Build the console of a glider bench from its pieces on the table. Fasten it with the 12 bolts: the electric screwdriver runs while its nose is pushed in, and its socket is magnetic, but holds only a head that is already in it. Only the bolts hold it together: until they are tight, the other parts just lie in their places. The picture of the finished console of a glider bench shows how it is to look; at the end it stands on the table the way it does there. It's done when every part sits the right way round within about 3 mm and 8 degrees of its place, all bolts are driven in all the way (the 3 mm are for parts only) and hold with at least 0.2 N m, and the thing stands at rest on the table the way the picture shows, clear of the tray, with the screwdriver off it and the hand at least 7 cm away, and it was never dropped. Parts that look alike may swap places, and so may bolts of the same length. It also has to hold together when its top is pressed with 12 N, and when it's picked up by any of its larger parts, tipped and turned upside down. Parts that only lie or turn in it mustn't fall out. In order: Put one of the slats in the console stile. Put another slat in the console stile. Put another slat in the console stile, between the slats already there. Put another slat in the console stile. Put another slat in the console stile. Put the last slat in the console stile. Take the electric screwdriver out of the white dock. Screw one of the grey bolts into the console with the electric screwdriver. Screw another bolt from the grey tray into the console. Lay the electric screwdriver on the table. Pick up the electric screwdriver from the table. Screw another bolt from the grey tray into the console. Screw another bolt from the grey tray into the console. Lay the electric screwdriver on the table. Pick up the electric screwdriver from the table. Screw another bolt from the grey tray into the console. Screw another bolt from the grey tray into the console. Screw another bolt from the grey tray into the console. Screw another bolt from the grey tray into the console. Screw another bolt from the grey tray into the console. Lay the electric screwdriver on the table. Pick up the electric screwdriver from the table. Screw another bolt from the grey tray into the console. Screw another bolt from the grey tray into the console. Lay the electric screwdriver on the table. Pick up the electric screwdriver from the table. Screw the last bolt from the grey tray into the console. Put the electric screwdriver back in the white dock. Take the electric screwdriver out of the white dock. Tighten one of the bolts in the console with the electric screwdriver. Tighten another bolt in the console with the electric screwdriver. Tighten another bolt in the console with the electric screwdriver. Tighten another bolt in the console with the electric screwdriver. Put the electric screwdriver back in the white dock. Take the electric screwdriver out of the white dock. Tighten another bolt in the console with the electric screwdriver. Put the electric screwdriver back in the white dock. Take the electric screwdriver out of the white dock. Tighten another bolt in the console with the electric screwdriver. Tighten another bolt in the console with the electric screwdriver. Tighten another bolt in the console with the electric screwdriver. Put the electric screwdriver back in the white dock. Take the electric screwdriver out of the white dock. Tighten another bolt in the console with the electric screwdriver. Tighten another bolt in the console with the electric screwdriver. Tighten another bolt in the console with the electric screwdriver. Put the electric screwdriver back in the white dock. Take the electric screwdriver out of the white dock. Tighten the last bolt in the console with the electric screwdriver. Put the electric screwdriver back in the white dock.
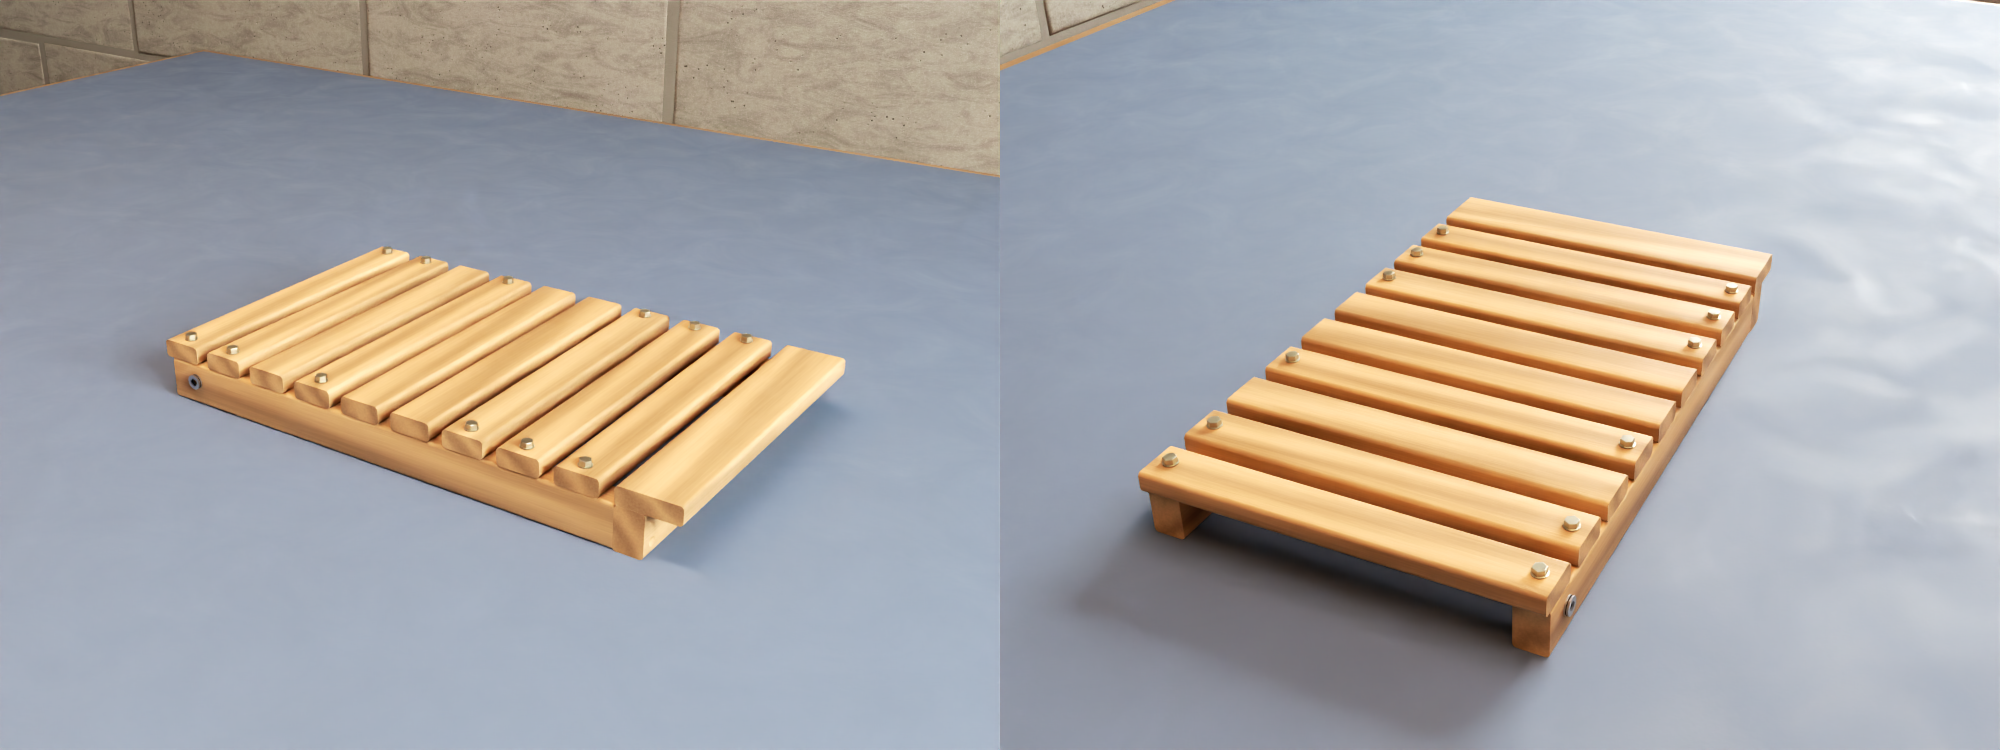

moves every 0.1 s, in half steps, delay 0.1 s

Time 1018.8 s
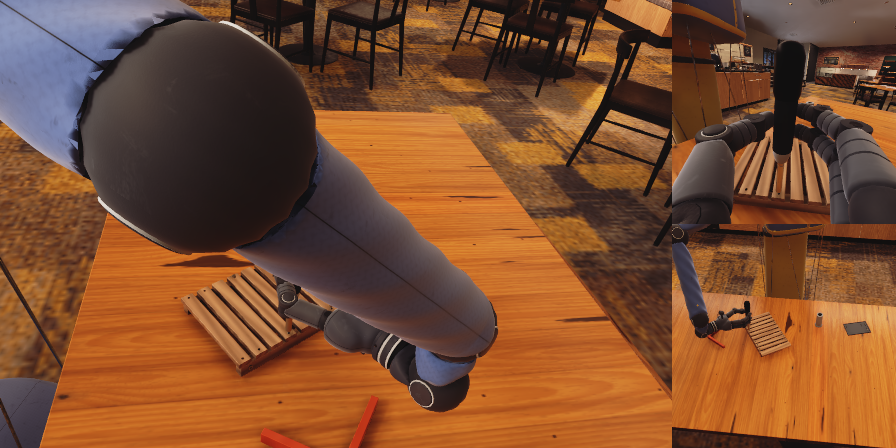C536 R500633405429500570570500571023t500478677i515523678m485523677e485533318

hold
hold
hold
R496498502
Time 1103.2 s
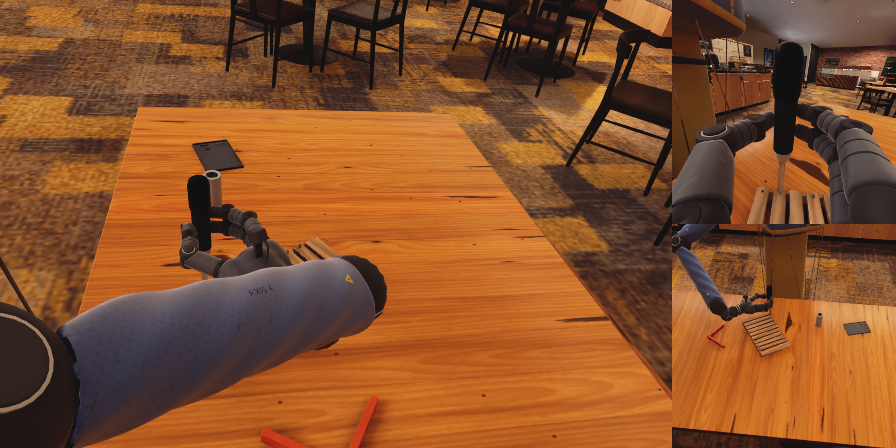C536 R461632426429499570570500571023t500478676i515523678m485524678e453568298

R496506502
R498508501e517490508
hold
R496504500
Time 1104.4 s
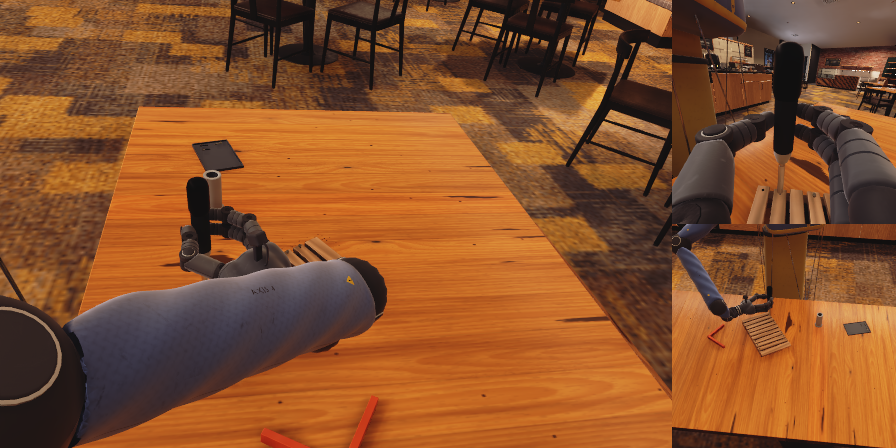C536 R461633426429499570570499571023t500478676i515523678m485523678e455567299

hold
hold
hold
hold
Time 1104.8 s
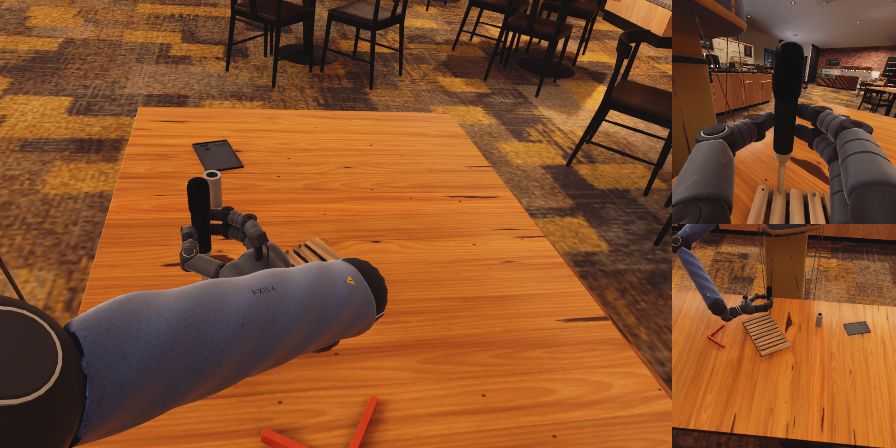C536 R461633425429499570570499571023t500478676i515523678m485523678e455567299

hold
hold
hold
hold
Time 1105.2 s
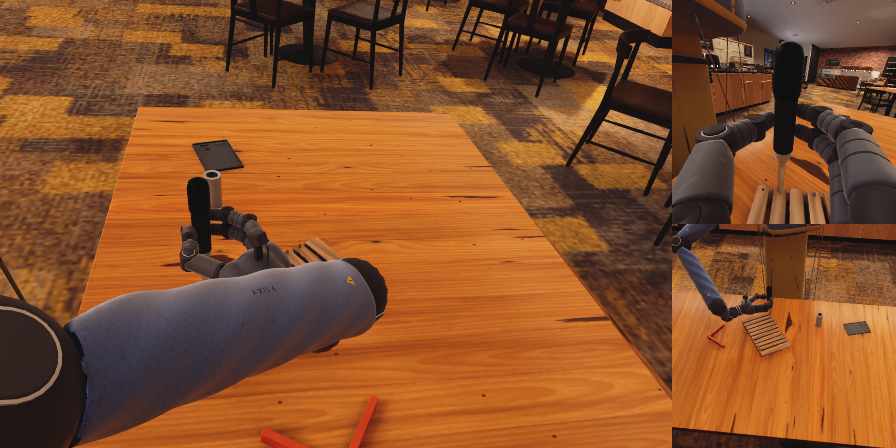C536 R461633425429499570570499571023t500478676i515523678m485523678e455567299

hold
R496500500
R496498500
R496496500
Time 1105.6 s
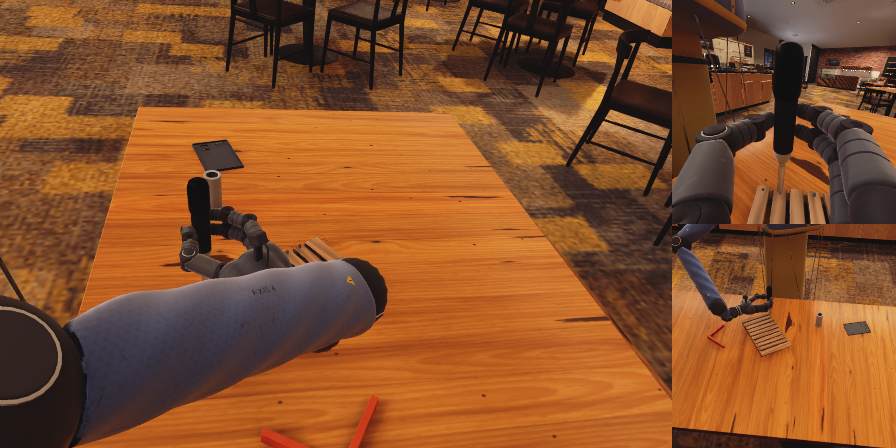C536 R461633425429499570570499571023t500478676i515523678m485523678e455567299

R496496502
R496494502
R496494500
R497496499
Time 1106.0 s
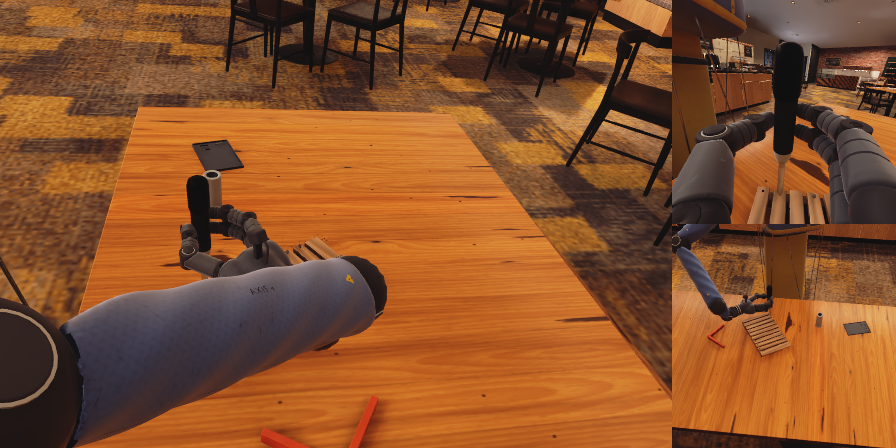C536 R461632425429499570570499571023t500478676i515523678m485523678e455566298

hold
R496496502
hold
hold
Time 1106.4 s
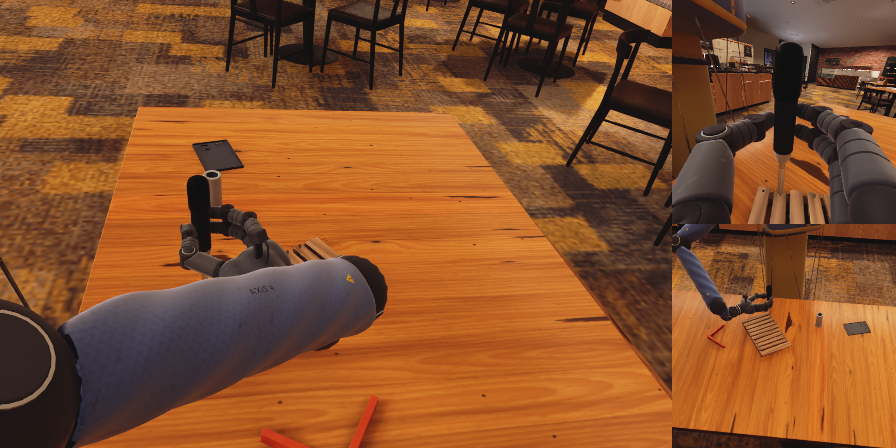C536 R461632425429499570570500571023t500478676i515523678m485523678e455566298

hold
hold
R496492502
R496486502
R496474500
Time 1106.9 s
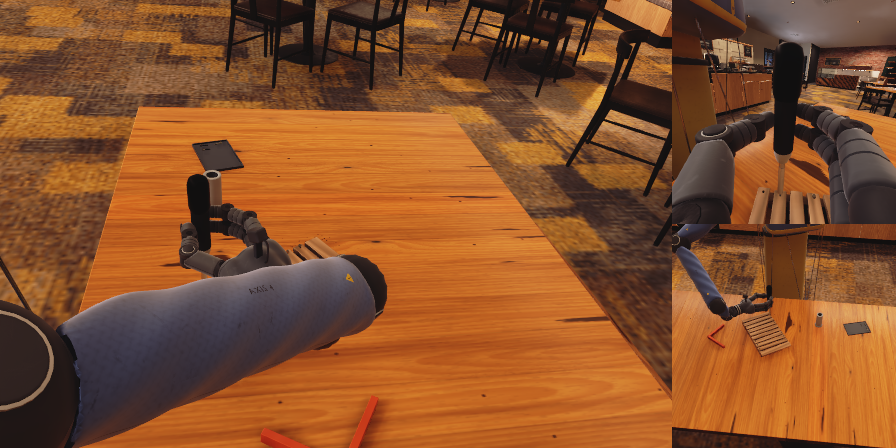C536 R461631425429499570570500571023t500478676i515523678m485523678e454566298

R500462500
R522468501
R542480502
R543490504e541478526
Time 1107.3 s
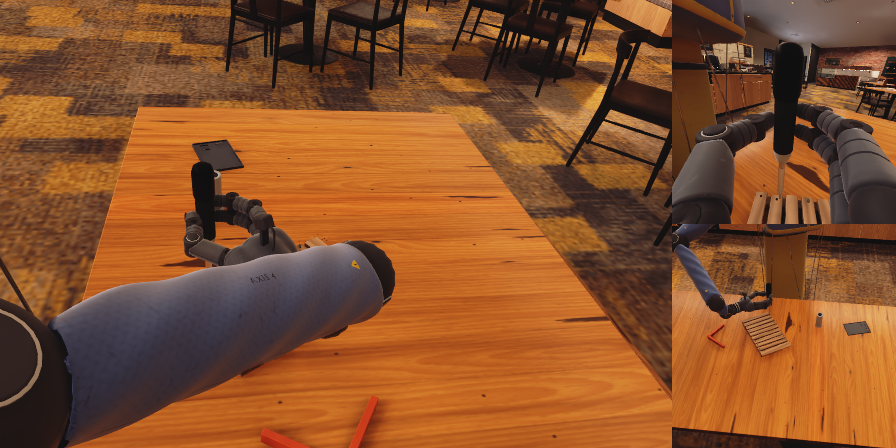C536 R465626425429499570570499571023t500478676i515523678m485524678e455564297

R534494503
R518496501499500498500e525482513
R500496500
hold
